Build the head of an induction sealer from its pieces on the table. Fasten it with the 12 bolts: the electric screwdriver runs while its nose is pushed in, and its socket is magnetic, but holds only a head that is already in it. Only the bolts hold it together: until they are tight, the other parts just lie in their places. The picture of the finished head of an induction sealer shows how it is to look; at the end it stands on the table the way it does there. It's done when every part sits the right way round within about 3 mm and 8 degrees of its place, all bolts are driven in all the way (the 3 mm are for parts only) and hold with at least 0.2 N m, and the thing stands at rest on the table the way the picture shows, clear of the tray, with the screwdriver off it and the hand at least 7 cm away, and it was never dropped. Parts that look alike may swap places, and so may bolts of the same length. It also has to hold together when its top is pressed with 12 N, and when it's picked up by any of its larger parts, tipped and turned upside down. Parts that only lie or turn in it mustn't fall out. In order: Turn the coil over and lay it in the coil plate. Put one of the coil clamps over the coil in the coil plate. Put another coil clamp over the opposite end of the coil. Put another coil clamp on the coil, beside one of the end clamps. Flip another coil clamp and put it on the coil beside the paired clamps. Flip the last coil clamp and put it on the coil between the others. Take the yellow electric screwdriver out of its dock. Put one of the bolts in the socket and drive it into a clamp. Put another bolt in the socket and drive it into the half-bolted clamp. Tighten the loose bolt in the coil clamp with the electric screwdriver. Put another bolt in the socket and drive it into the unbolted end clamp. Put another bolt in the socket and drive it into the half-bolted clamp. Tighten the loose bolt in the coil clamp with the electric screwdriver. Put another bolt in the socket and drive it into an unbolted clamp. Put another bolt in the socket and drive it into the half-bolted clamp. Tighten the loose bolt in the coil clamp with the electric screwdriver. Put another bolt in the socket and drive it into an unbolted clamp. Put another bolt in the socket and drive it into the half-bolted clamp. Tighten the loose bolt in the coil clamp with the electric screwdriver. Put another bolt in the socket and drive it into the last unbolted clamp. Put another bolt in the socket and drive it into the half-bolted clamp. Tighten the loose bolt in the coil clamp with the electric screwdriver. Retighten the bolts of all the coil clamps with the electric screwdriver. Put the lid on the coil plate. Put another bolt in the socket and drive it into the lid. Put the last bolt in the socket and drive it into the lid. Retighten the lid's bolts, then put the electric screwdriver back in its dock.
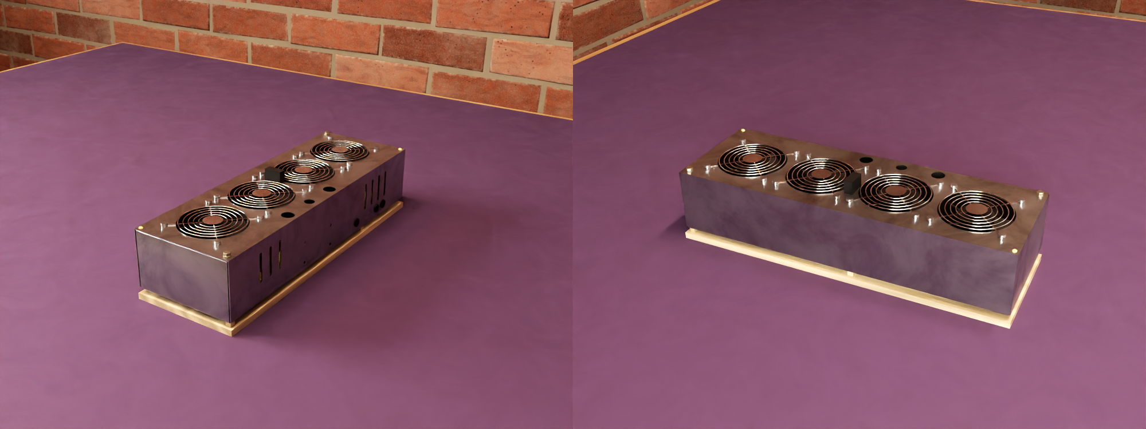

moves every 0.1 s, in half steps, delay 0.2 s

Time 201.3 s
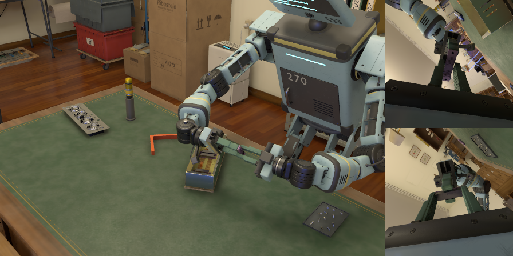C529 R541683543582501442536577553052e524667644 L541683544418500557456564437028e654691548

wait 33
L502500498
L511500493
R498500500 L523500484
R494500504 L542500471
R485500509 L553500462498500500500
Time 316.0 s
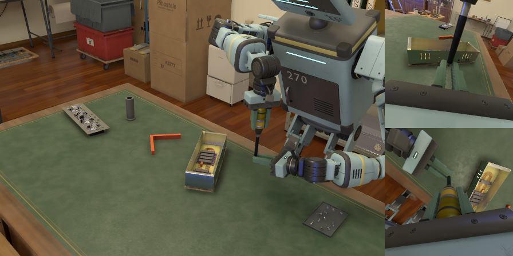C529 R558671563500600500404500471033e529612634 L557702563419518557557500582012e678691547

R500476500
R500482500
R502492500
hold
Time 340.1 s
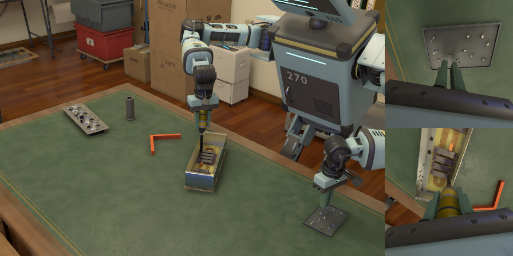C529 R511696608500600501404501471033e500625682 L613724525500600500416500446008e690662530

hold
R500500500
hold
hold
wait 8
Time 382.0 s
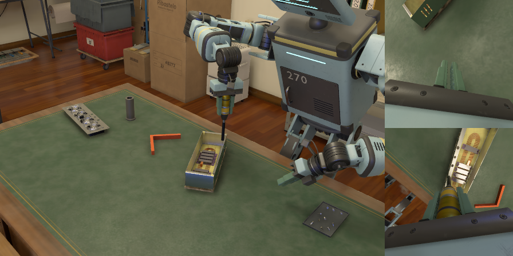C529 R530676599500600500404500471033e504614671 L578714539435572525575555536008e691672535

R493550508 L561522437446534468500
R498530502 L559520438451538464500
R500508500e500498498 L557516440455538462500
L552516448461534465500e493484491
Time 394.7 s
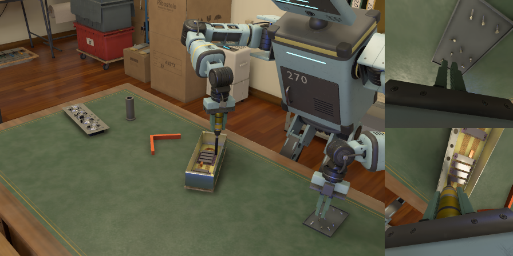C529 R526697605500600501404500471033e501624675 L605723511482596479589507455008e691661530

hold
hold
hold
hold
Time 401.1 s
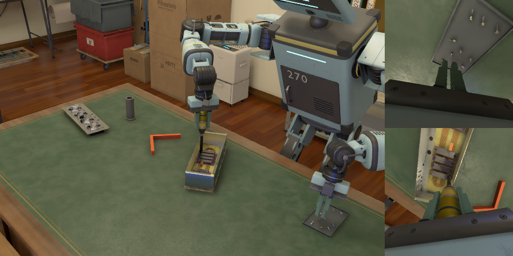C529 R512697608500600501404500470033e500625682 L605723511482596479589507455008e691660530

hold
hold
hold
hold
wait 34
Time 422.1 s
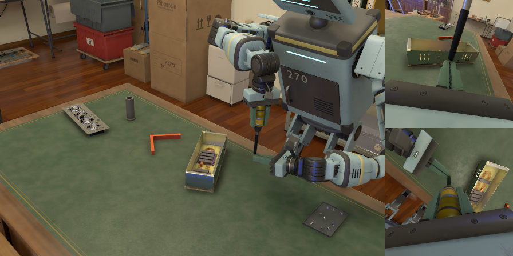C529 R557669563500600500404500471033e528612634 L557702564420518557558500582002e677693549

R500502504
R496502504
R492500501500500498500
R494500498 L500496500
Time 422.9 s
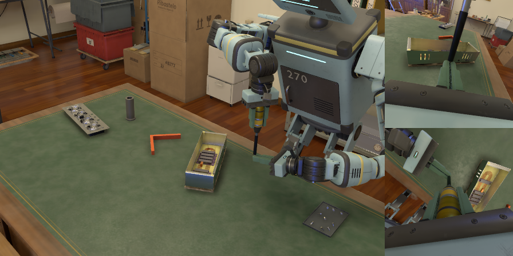C529 R557670563502600501404502471033e528612634 L557702564420518557558500582002e677692549

R498506502
R498508500
R500510500
R502510500
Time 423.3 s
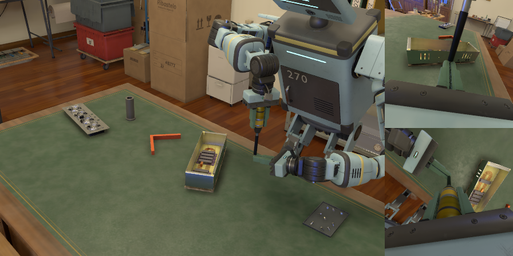C529 R557670563501600501404501471033e528613634 L557702564420518557558500582002e677692549

R502510500
hold
hold
R502504498
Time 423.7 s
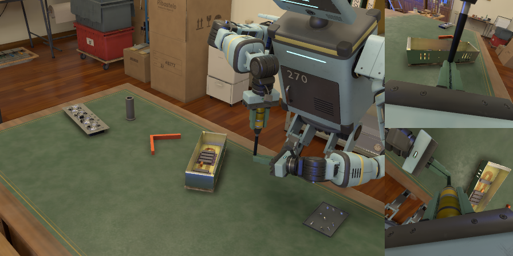C529 R557671563501600501404501471033e528613634 L557702564420518557558500582001e677692549

R502500498
R502498500
R500498500
hold
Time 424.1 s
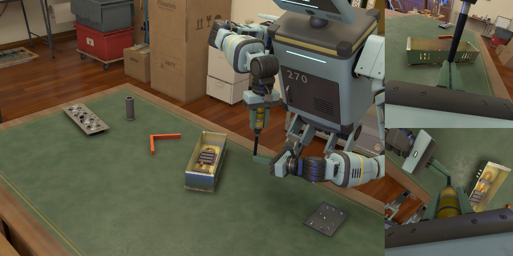C529 R558671563500600501404501470033e528612634 L557702564420518557558500582002e677692549

R500500500
hold
hold
hold
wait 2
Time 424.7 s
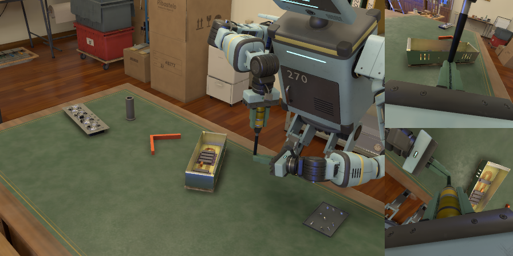C529 R557670563500600501404501471033e528612634 L557702564420518557558500582002e677692549

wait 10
L500500500500500500515
L500500500500500500510
hold
hold
hold
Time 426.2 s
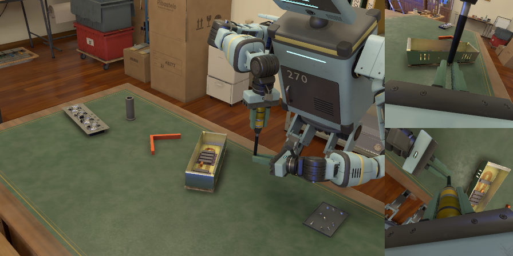C529 R557671563501600500404501471033e528613634 L557702564420518557558500582012e677692549

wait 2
R500494500
R500488500
R500480500
R502478500
R502484500
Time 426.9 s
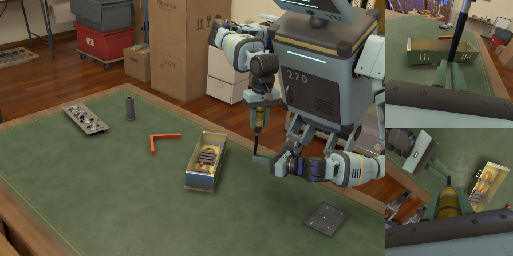C529 R557670563501600500404501471033e528612634 L557702564420518557558500582012e677692549

hold
hold
hold
R500498500
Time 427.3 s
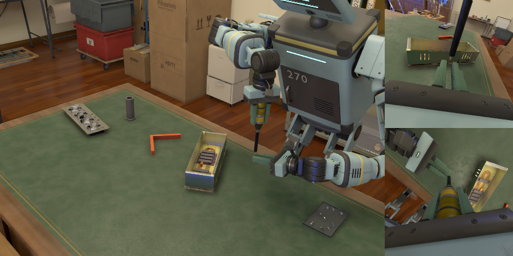C529 R558667563501600500404501471033e528611634 L557702564420518557558500582012e677692549

hold
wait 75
L502500500500500500497
R492500501 L506502494496500500506
R482504505 L513506487488500497500
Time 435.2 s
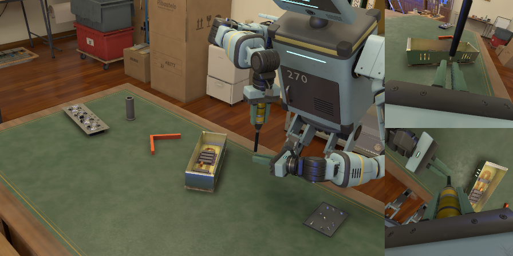C529 R558667563501600500404501471033e528611634 L557702564420518557558500582012e677692549

R463508509 L528512472477504490500
R443510512 L543520457467506483500
R423512514 L559526442456510478500
R410516519e465506535 L571532433448514476500e538432455
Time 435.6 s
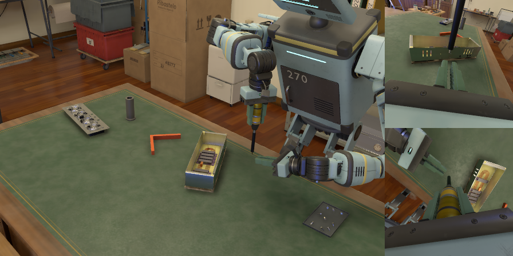C529 R552668565501600500404501471033e525612638 L561704559422529555559508580008e681687544

R404518521 L576530428446518474500
R404518519 L578532428448520470500
R404520519 L578532428448522468500
R404516519 L578530424450526468500
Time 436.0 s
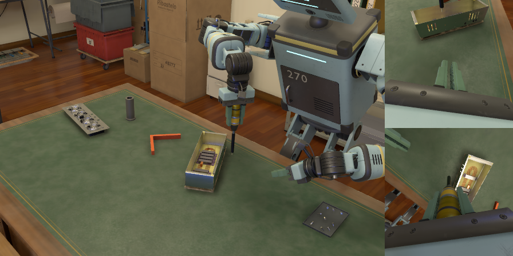C529 R535671568501600500404501471033e519613644 L574710547433557547568523569008e687676537

R408514519 L580528422452528466500
R419514516 L580526422457530465500
R437526513 L580522422459532463500
R455540509 L580522424461532463500
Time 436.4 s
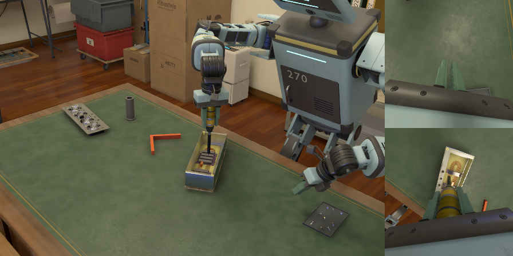C529 R512676573501600500404501471033e513618650 L593717528460588528587526541008e690665532

R474548504 L574520430467530463500
R490548501 L565518439472526468500
R498532500 L546514455480520476500e494486494
R502512500 L530510472487512483500
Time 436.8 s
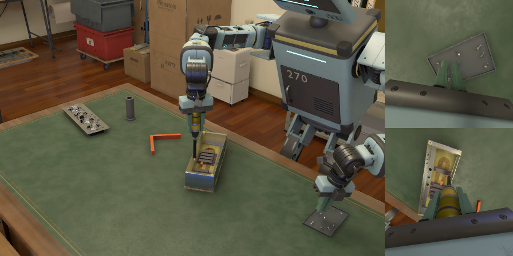C529 R504685575501600500404501471033e512624651 L610721512489599508598510515008e689661530

L515504487495506492500
hold
L500500500
L500500500
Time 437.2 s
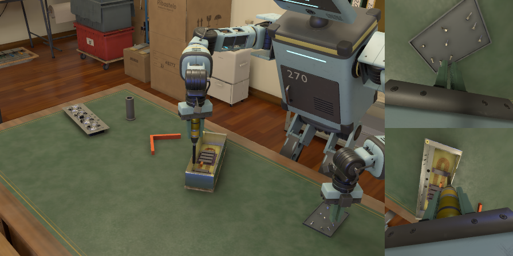C529 R504688575500600500404501471033e512625651 L615723506500600500600500506008e689660529

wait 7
R500498500
hold
hold
R500498500
hold
hold
hold
R500502500
R500510502
R500518504
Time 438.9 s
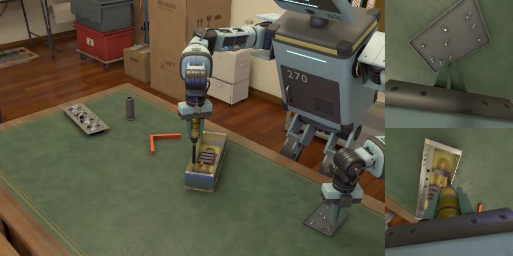C529 R504688575501600500404501471033e512625651 L615723506500600500600500506008e689660529

R500526506
R500528506
R500520504
R500508502
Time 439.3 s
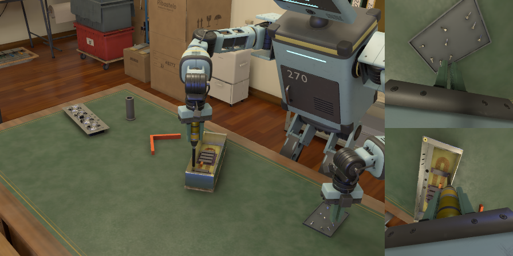C529 R504694576501600500404501471033e511628652 L615723506500600500600500506008e689660529

R500502500
hold
hold
hold
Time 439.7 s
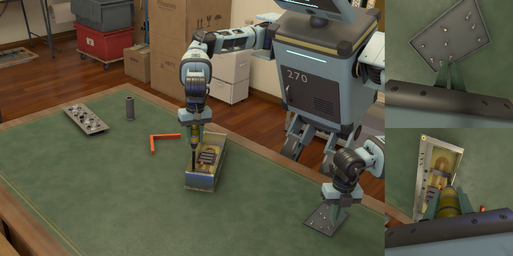C529 R504695576500600500404501471033e511628652 L615723506499600500600500506008e689660529

hold
hold
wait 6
R500498498
R502496496
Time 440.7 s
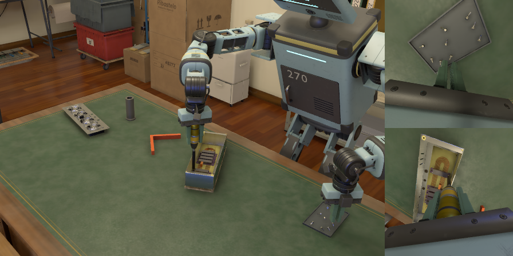C529 R504695576500600500404501471033e511628652 L615723506500600500600500506008e689660529

R502498494
R500504494
R500506496
hold
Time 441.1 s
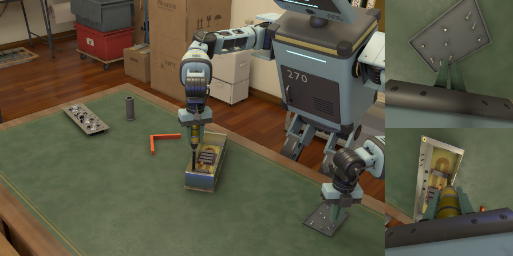C529 R504695575501600500404501471033e512628651 L615723506500600500600500506008e689660529

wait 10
R500500502
R500502502
hold
R500500500
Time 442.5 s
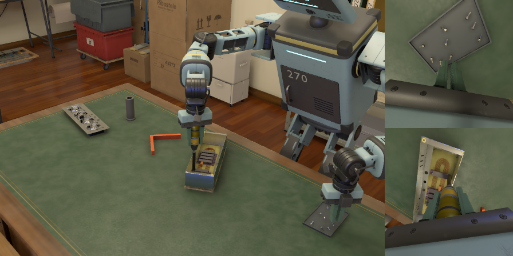C529 R504696575500600500404501471033e512629651 L615723506500600500600500506008e689660529

R502502502
hold
R502502500
R500500496
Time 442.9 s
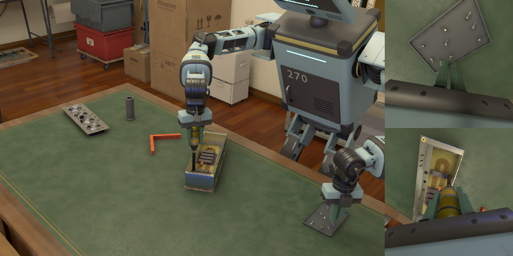C529 R504696575500600500404500471033e512629651 L615723506500600500600500506008e689660529

R502500498
R502500502
hold
R498500500
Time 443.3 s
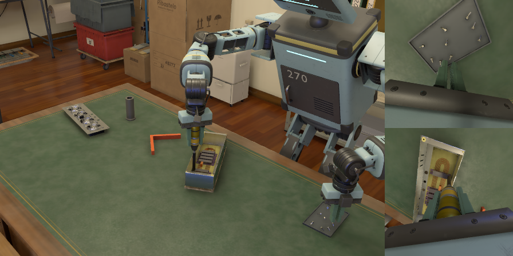C529 R504696575500600501404500471033e512629651 L615723506500600500600500506008e689660529

hold
hold
hold
hold
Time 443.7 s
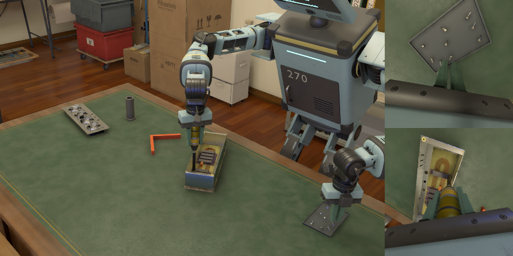C529 R504696575501600500404501471033e512629651 L615723506500600500600500506008e689660529

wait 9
R500504500
R500508502
R500510502
R500512502
hold
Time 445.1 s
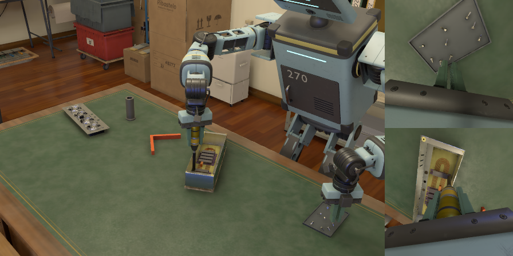C529 R504696575500600500404500471033e512629651 L615723506499600500600501506008e689660529

hold
hold
hold
hold
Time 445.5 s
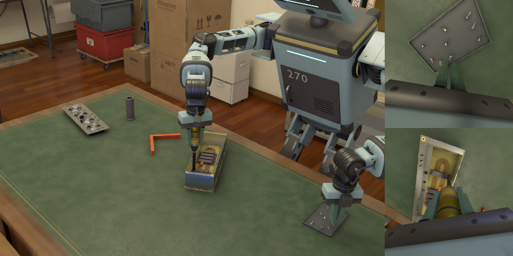C529 R504697575500600500404500471033e511629651 L615723506500600500600500506008e689660529

hold
hold
hold
hold
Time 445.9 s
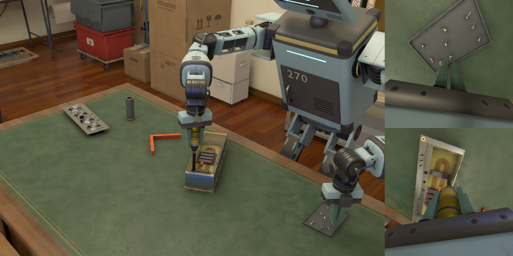C529 R504697575500600500404500471033e511629651 L615723506500600500600500506008e689660529

hold
hold
R500506500
R500502500
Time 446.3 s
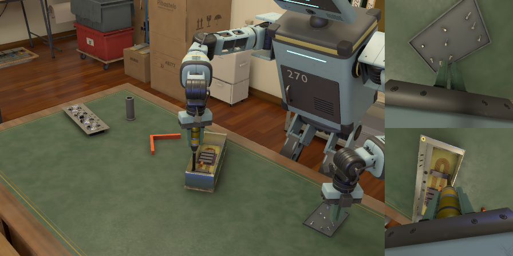C529 R504697575500600500404500471033e511630651 L615723506499600500600500506008e689660529

R500498502
hold
hold
hold
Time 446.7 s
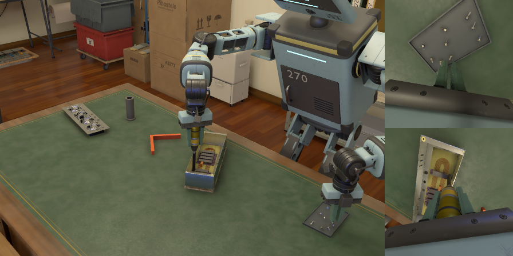C529 R504697575500600500404500470033e511629651 L615723506500600500600500506008e689660529

hold
hold
hold
hold
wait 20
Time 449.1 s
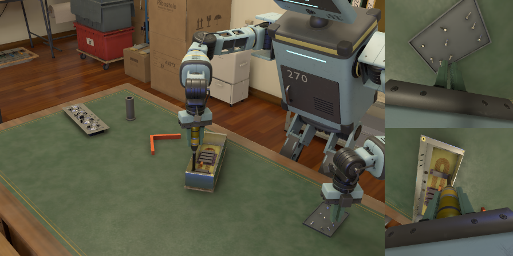C529 R504697576500600500404500471033e511629651 L615723506500600500600500506008e689660529

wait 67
R500500500 L500500500500500498503
R500494500 L502508502494500494500
R500486500 L502518504489500489500
R500472498 L504522506489500487500
R500458498 L503522508489500487500
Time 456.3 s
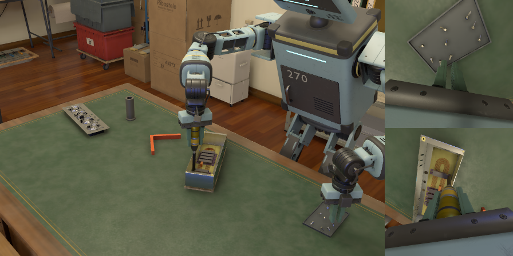C529 R504697576500600500404500471033e511629651 L616724506502600499600498506011e688660529

R500448500 L502522506493500491500
R498438500 L502518502496500496496
R498442500e502466502 L500508498
R500456500 L498504500
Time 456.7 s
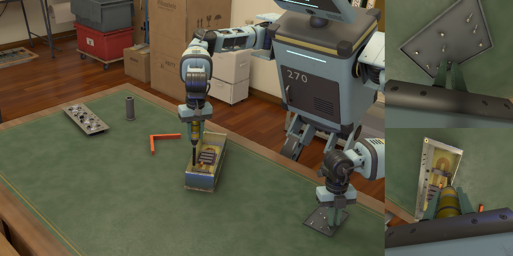C529 R504689575500600500404500471033e511625651 L616729508510599491599491506011e685663530

R500478500 L498502502
R498490498 L498498502
L496498506
L491498509
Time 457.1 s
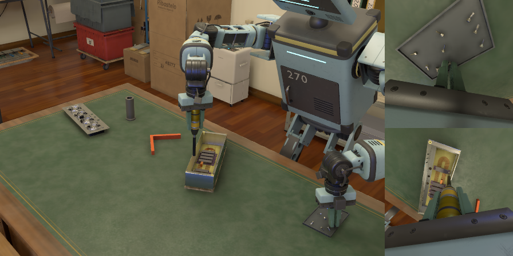C529 R504680575500600500404501471033e512620652 L616730507511599490599490507006e685663530

L491498511
L491500511
L493502508
L496504504500500500505
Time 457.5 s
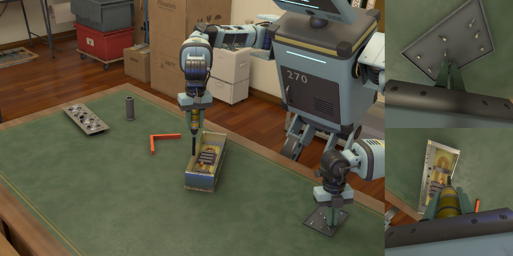C529 R504679575501600500404501471033e512620652 L614729509511599490599490507006e683664530

hold
hold
L498502498506500504500
L498502494509500511500
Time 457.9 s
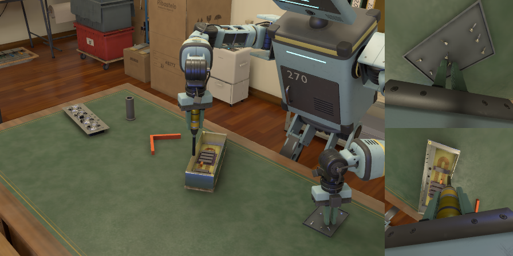C529 R504679575500600500404501471033e512620652 L614730510511599490599490507011e683664530

L501504488511500515500
L503504486511500515500
L503504492507500509500
hold
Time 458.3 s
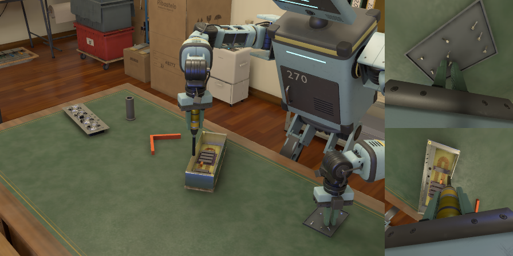C529 R504680575501600500404501471033e512620652 L613730509503600497600497506011e686664530

L502502498500500500500
L502502498500500500496
hold
L500502498
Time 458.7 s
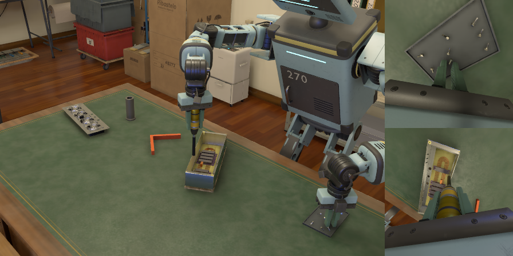C529 R503680575501600500404501471033e512620652 L613730508500600500600500506011e687664530

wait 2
L500502502
L500502506
L499502510
L499502512e502494500
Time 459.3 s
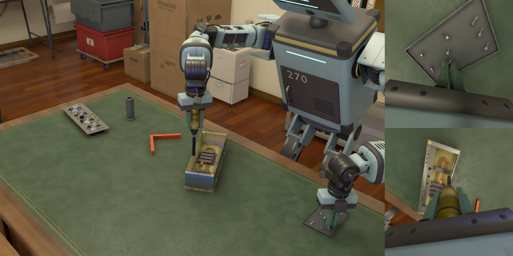C529 R504680575501600500404501471033e512620652 L614730508500600500600500506005e687664530

hold
L500504504
hold
L500504500500500500495
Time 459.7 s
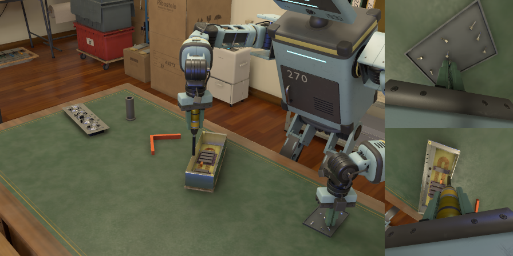C529 R504679575501600500404501471033e512620652 L614730510500600500600500506005e687663530

hold
hold
hold
hold
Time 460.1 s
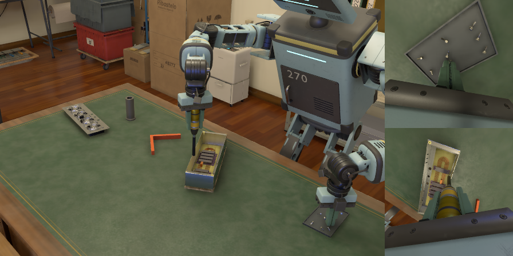C529 R504680575501600500404501471033e512620652 L614730510500600500600500506002e687663530

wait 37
R504498498 L500498500
R516494497 L500484502
R533488495 L494468506502498504500
R553482492 L481464517507492511500
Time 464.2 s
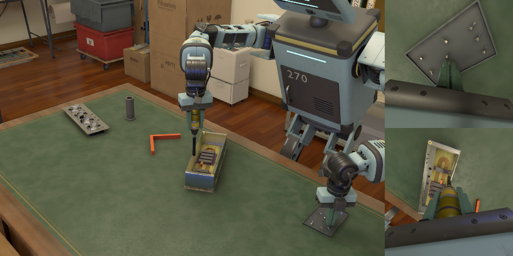C529 R505679575501600500404501471033e512620651 L613729510500600500600500506002e687662530

R573478488 L465470533515484519500
R590474481 L446476552524476528500
R600472480 L431478567533470537500
R602470480 L418474578541466541500
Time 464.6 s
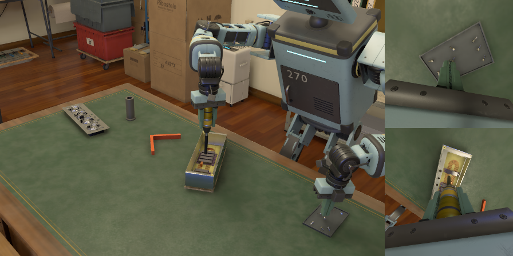C529 R520675572500600500404500471033e514617649 L606722517486599510598512518002e689662530

R600468482 L414470580545466542500e503524512
R602466480 L414468580549468540500
R598466480 L414466576553468538500
R586472483500498500500 L414466578555470536500
